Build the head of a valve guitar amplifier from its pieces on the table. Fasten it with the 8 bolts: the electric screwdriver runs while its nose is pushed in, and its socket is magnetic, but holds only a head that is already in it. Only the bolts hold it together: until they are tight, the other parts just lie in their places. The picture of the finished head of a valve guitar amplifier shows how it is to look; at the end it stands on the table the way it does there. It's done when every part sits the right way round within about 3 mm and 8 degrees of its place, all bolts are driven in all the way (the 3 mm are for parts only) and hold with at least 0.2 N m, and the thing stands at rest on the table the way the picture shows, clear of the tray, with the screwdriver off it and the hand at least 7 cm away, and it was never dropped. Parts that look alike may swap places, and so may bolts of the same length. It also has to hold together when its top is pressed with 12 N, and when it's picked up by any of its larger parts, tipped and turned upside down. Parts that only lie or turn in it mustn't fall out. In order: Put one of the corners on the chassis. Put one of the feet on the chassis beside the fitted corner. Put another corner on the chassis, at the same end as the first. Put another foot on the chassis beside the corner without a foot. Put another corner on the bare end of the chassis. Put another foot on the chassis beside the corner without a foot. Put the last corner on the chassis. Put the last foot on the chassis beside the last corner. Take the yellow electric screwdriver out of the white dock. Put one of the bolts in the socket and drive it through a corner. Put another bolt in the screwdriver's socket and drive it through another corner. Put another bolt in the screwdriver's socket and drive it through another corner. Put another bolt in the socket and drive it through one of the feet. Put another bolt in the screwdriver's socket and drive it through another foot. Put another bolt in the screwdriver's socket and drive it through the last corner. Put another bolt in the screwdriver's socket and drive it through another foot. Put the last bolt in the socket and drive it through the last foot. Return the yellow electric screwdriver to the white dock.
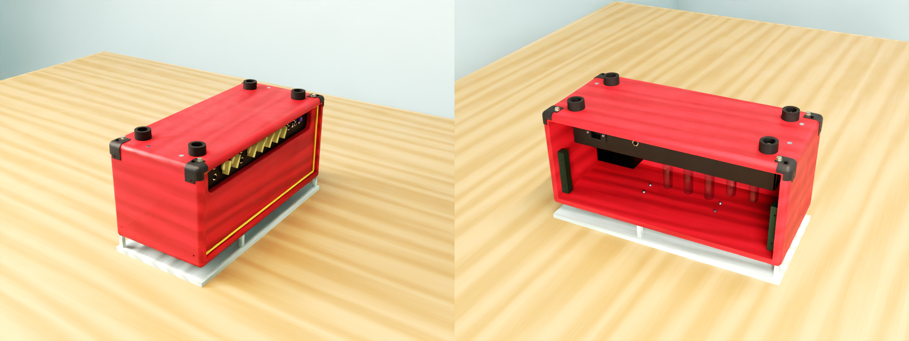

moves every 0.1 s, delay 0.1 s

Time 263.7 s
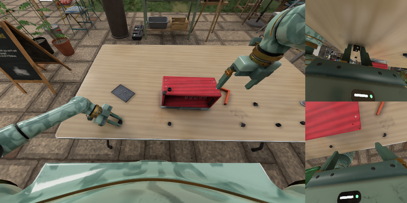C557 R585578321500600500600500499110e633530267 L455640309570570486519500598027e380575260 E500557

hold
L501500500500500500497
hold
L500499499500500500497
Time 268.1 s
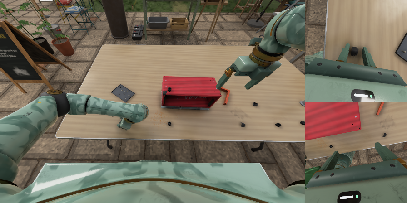C557 R585578321500600500600500499110e633530267 L454640310440579512519500598038e419571299 E500557

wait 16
L500498500
L500496500500500500503
L501493499500499499500
L504491499500499498500
L508490498500498497500
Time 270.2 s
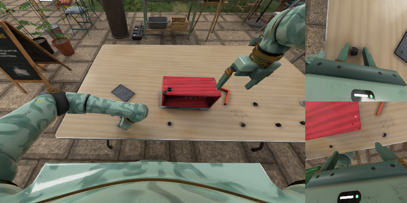C557 R585578321500600500600500499110e633530267 L454638310440579512519500598041e419569300 E500557

L511490498501497496500
L511492497501497495500
L509495498500497495500
L506497499
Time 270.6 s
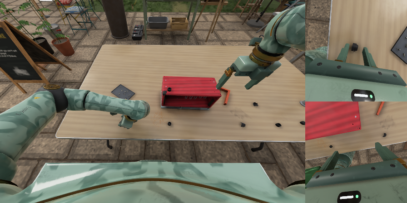C557 R585578321500600500600500499110e632530267 L458634309445583510515498599041e419567302 E500557

L502499499500499499500
hold
L500500500
hold
hold
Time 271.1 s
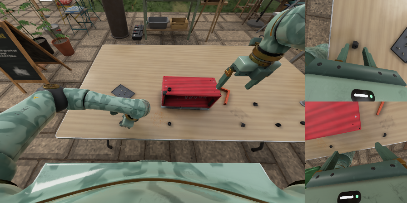C557 R585578321500600500600500499110e633530267 L460634309447584509513498599041e420566302 E500557

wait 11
L499501499500500500497
L496506499500501500509
L494510499500501500497
L494513499500501500500
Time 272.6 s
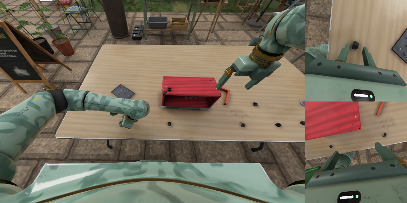C557 R585578321500600500600500499110e632530267 L459636309447584509514498599040e419567301 E500557

L495512499
L496508500500501500497
L497504500
L499501500
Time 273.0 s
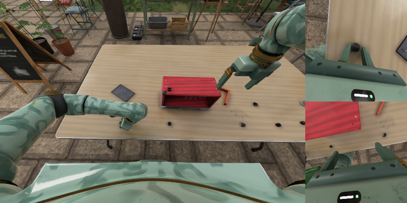C557 R585578321500600500600500499110e633530267 L457640309447584510515498599032e417571298 E500557

hold
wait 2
L500500499500500500503
L500500500
L500501501500500500497
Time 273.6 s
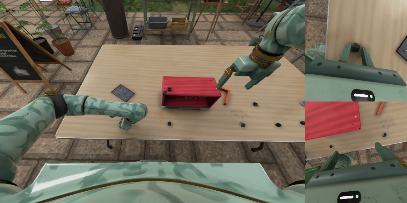C557 R585578321500600500600500499110e633530267 L456640309447584510515498599035e417571298 E500557

L500502501
L500502500
L499501499
L499501499
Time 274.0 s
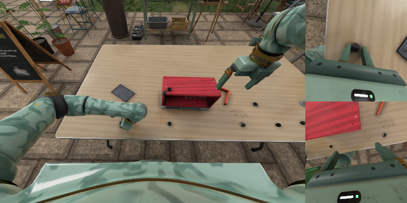C557 R585578321500600500600500499110e633530267 L456641309447584510515498599032e417572298 E500557

L499502499
L499502500500500499503
L500500500500500500500
L500500499500500500497
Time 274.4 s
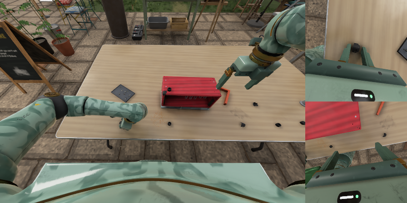C557 R585578321500600500600500499110e632530267 L456641309447584510515498599035e417572298 E500557

hold
hold
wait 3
L499499499
hold
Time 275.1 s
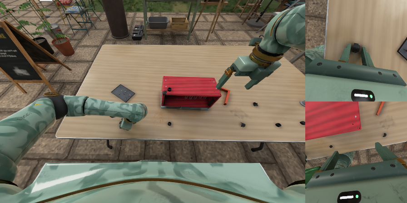C557 R585578321500600500600500499110e633530267 L456641309447584510515498599032e417572298 E500557

hold
hold
L500500500500499500497
L500500500500499500496
hold
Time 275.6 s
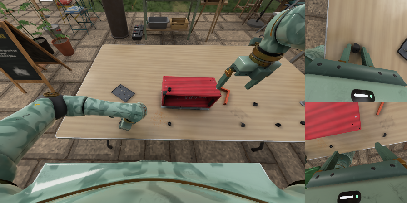C557 R585578321500600500600500499110e633530267 L456641309447584510515498599029e417572298 E500557

L500499499500500500497
hold
L500500500501501500497
L500500500
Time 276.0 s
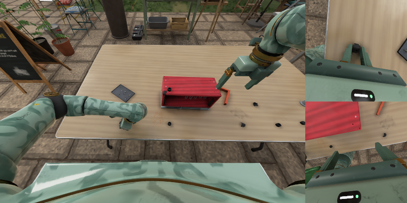C557 R585578321500600500600500499110e633530267 L456641309447584510515498599025e417572298 E500557

L500500499500500500497
hold
L500499500
L500499500500500500496
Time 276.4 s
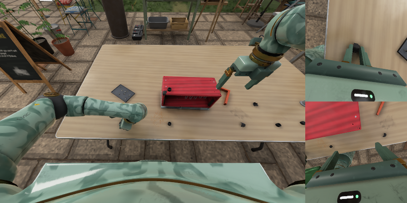C557 R585578321500600500600500499110e633530267 L456641309447584510515497599021e417572298 E500557

L500500500500500500509
hold
hold
hold
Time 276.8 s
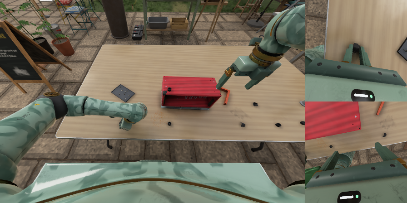C557 R585578321500600500600500499110e633530267 L456641309447584510515497599021e417572298 E500557

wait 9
L500498500
L500495500
L503489501500500498500
L507483504499499496500
L512476510498499494500
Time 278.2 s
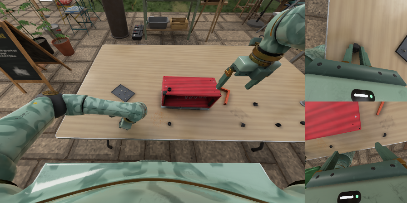C557 R585578321500600500600500499110e633530267 L457639309448585510515497599021e416570298 E500557

L518471514497499491500
L524467518496498487500
L528465521496498485500e500488506
L531465524496498484500
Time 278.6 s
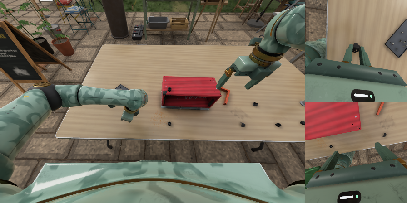C557 R585578321500600500600500499110e632530267 L464627315460591505513500599021e416563302 E500557

L532465526496497483500
L531465526496497483500
L531466524496498483500
L531466524496498483500
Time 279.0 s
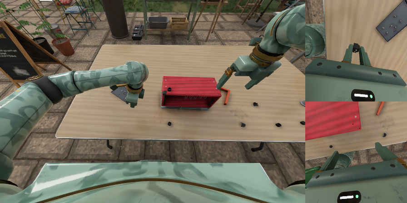C557 R585578321500600500600500499110e633530267 L478612325483598498509504599021e418558305 E500557

L530465525496498483500e514495505
L528466524496498484500
L526470521497498486500
L522476517498498489500
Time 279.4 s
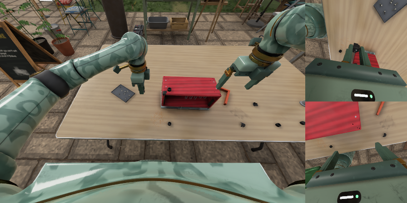C557 R585578321500600500600500499110e632530267 L491597336507599490508509599021e424556307 E500557

L516482511498499492500
L509488506499499495500
L503494502
hold
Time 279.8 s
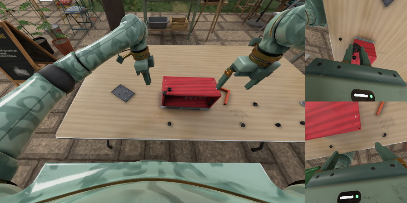C557 R585578321500600500600500499110e632530267 L498589341520597487508511599021e429553309 E500557

L500500499
hold
hold
B502499500
B505496500
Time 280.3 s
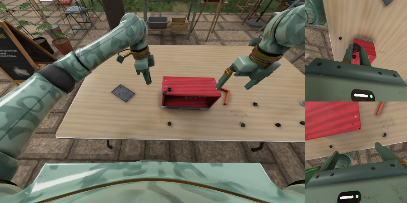C557 R585578321500600500600500499110e633530267 L499589341520597488507511599021e429553309 E500557

B509492500
B514488500
B518485500
B520482500
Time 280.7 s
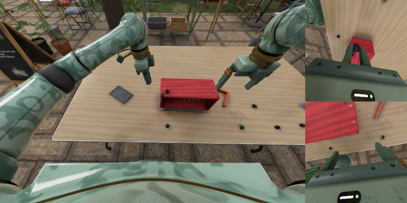C557 R585578321500600501600500499110e632530266 L499589342520597488507511599021e428553308 E500557

B522481501
B524480501
B524480500
B523480500
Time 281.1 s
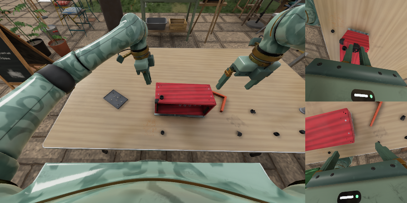C557 R585578321500600500600500499110e631530266 L499589341520597488507511599021e428553308 E500557

B521482500
B518485500
B514488500
B510491500
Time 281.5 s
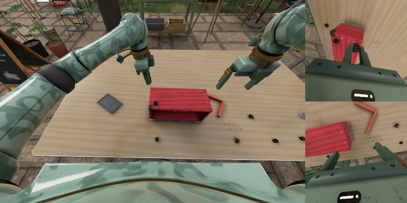C557 R585578321500600500600500499110e632530266 L498589341520597487507511599021e428553308 E500557

B506495500
hold
hold
hold
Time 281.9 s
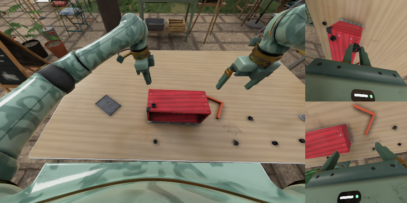C557 R585578321500600500600500499110e632530267 L499589341520597487507511599021e429553309 E500557

hold
hold
hold
hold
hold
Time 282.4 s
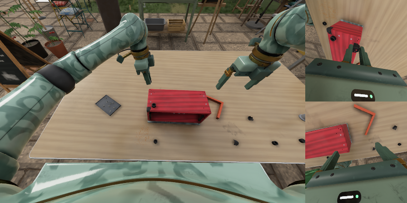C557 R585578321500600500600500499110e633530267 L499589341520597487507511599021e429553309 E500557

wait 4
L500501500
L500504500
L501509500
L501514499
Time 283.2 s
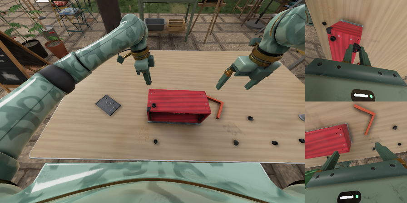C557 R585578321500600500600500499110e632530267 L499590342520597487507511599021e429553309 E500557

L501517498
L500516499
L500513500
L500508499
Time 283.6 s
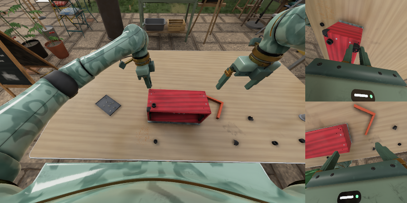C557 R585578321500600500600500499110e633530267 L499596341520597487507511599021e429558308 E500557

L500503499
hold
L500500500
hold
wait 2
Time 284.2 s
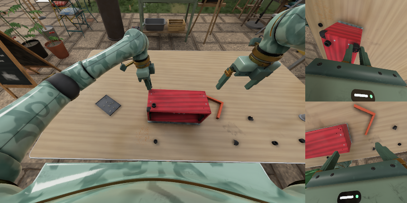C557 R585578321500600500600500499110e633530267 L499599341520597487507511599021e430559307 E500557

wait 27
L499502500501500499500
L499504501502500499500
L499505500502500499500
L499505500502500499500
L500505500
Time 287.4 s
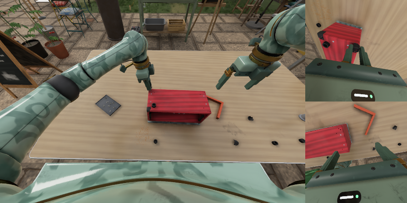C557 R585578321500600500600500499110e633530267 L499600342521597489507509599021e429561307 E500557

L500505500
L500505500
L500505500
L500504500
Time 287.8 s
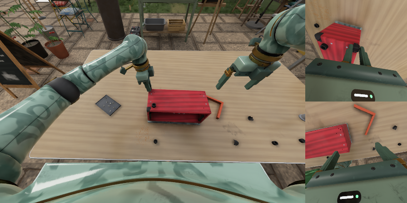C557 R585578321500600500600500499110e632530267 L499603342522597490507508599021e428563306 E500557

L500502500
L500501500
L500501500
L500501500
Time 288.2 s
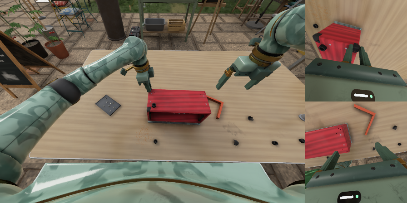C557 R585578321500600500600500499110e633530267 L499604342522597490507508599021e429563305 E500557

L500501499
L500502499
L500500500
hold
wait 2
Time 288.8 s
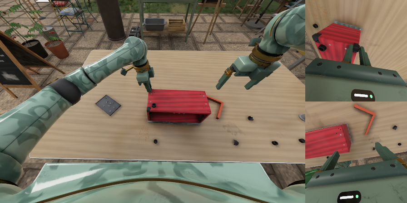C557 R585578321500600500600500499110e633530267 L499604342522597490507508599021e429563305 E500557

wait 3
L500499498
L500499497
L501499497
hold
L501500499
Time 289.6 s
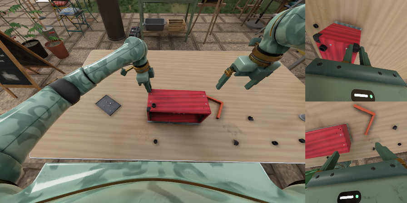C557 R585578321500600500600500499110e633530267 L499604342522597490507508599021e428563305 E500557

L501500499500500500514
L501500499500500500504
L500499500500500500497
L500500500
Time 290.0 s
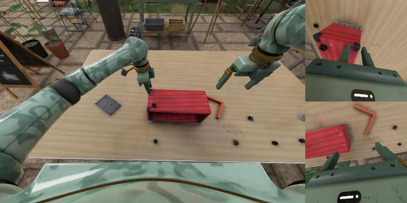C557 R585578321500600500600500499110e633530267 L499604341522597490507508599025e429563306 E500557

L500500500500500500497
hold
L500499500500500500497
hold
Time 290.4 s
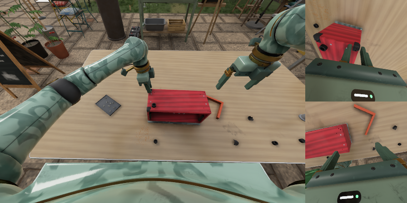C557 R585578321500600500600500499110e633530267 L499604341521597490507508599027e429563306 E500557

L500499499
L500499498
hold
L500499499
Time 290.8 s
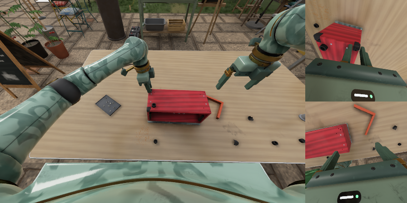C557 R585578321500600500600500499110e633530267 L499604341521597490507508599024e429563306 E500557

L500497500500500500518
L499493501
L498488500500500500533
L498485500
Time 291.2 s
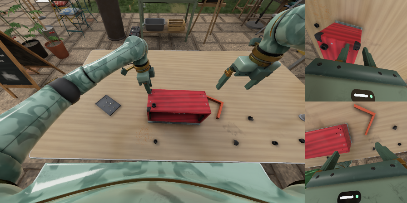C557 R585578321500600500600500499110e632530267 L499603341521597490507509599042e429562306 E500557

L498484500
L498488501
L498494500
L499498500
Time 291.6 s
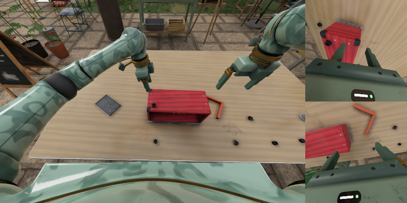C557 R585578321500600500600500499110e632530267 L499597342521597490507508599059e428559307 E500557

hold
hold
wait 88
R499500499500500500486 L499499499
R494501497500499500500 L494498498
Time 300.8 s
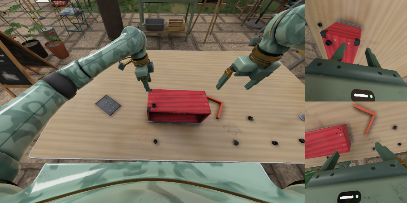C557 R585578321500600500600500499110e632530267 L498597342521597490507509599059e427558307 E500557

R488503495500497500467 L487496496
R479506492500494500500 L476493493500500499500
R470508490500491500484 L466491490
R462509486500489500500 L457489488
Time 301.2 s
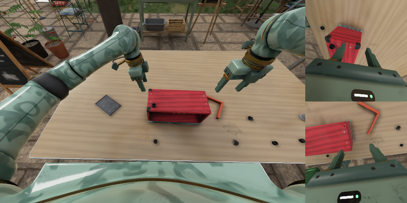C557 R578580319500600500600500505063e631530269 L491594340522597490507508599059e421558306 E500557

R457509483500488500485 L451488487499500500500
R456510482500487500500 L450487486e457494480
R456510481500487501500 L451486486
R455510482500487501500 L451487486
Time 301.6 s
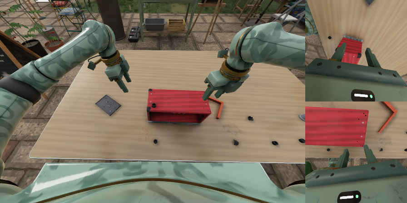C557 R560584312501600500597499524046e626531278 L471589334523597490507508599059e403555299 E500557

R454509482500487500500 L450488485
R454509482500487500500 L449489485
R455509482500487501500 L448489485
R455509481500487501500 L447488486
